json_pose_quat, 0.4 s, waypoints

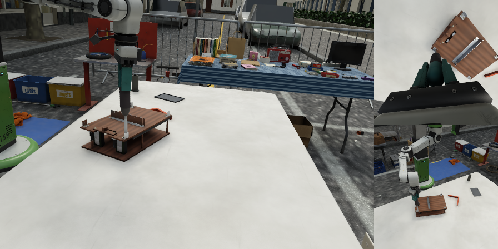R 757 -423 1019, -4 -1 -100, -50 86 1, 32. Base. Camera 1051 -1332 1266, -9 93 -36, 99 13 7
{"arm": {"position": [0.757, -0.423, 1.019], "rotation": [0.018, 0.260, -0.965, -0.001], "gripper": 0.032}, "base": [0.000, 0.000, 0.000]}

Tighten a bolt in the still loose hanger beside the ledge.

{"arm": {"position": [0.758, -0.424, 1.020], "rotation": [0.018, 0.259, -0.966, 0.007], "gripper": 0.000}}
